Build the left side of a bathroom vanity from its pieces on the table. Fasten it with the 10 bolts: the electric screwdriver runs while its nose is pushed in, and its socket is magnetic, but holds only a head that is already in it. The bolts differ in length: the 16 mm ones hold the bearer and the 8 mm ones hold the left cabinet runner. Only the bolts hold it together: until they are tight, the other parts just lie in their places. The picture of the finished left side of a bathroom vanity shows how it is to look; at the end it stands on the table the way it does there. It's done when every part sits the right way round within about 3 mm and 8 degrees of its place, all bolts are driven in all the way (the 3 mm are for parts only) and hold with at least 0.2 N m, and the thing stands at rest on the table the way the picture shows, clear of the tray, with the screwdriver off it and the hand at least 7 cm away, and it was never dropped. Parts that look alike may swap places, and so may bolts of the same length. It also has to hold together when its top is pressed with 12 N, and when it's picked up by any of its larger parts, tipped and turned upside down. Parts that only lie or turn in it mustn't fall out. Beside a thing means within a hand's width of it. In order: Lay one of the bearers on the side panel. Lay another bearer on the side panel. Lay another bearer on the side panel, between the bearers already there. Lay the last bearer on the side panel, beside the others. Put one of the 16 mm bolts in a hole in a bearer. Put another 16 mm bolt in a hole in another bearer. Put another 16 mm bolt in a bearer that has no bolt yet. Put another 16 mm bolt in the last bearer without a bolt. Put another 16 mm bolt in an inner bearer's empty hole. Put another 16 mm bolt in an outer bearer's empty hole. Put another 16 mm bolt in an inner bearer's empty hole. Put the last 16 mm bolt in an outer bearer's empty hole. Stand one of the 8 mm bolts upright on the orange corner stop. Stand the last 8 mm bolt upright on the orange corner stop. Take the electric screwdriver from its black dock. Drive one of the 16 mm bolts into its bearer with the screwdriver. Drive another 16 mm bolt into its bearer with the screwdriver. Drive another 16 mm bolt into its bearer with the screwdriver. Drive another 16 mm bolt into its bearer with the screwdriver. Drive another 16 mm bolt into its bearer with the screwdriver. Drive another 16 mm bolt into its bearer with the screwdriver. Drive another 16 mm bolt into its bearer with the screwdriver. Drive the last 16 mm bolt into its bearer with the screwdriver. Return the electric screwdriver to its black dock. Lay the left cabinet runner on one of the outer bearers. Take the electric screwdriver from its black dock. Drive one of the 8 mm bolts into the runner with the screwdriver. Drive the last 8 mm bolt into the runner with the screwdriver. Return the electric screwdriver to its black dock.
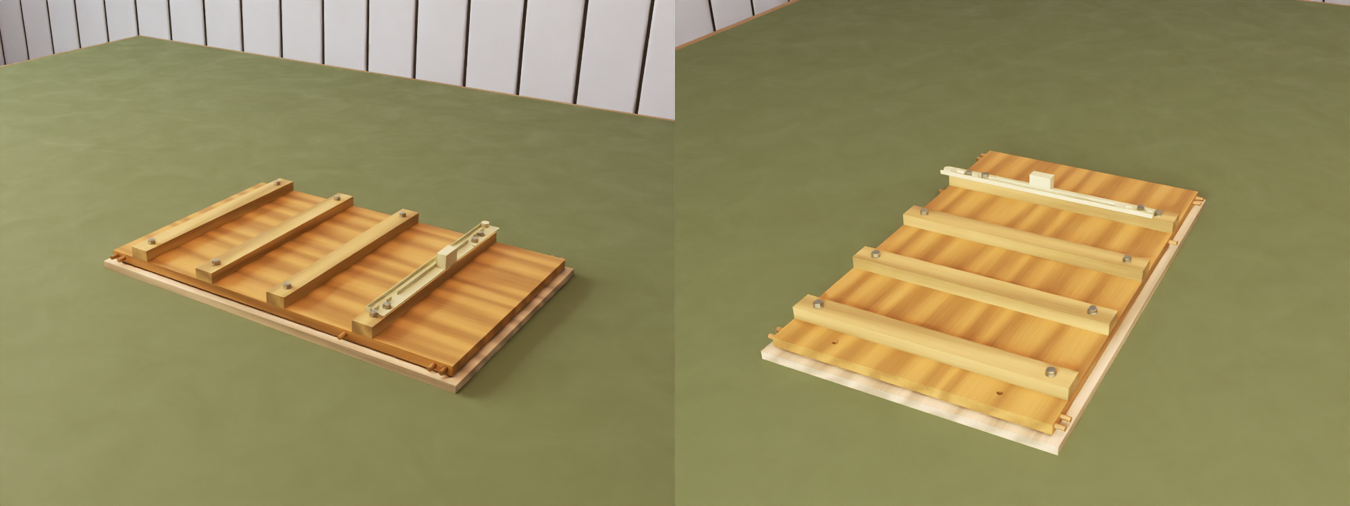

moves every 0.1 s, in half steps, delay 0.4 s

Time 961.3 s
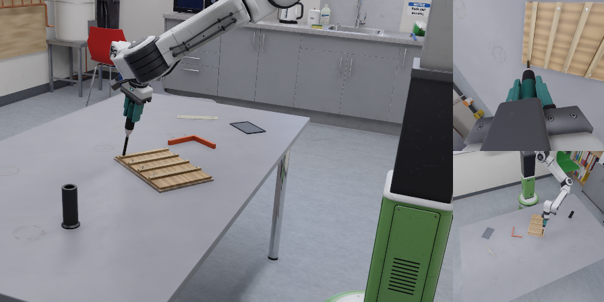C521 R425638666478593529576535446031e452571568

R500488497
R503474497496500498500
R505462496492500494500
R504456499481498485500
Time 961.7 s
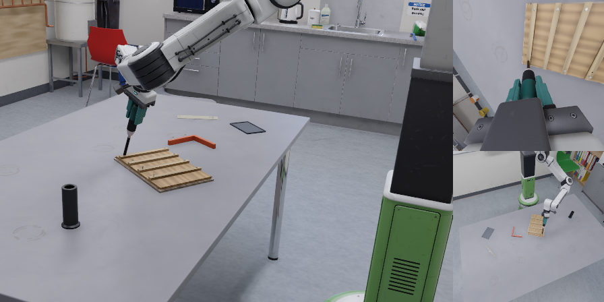C521 R427638664476591533575539447031e454573564

R504458502470498478500
R503468503465498475500e457450575
R500480503466498474500
R500498503474498480500
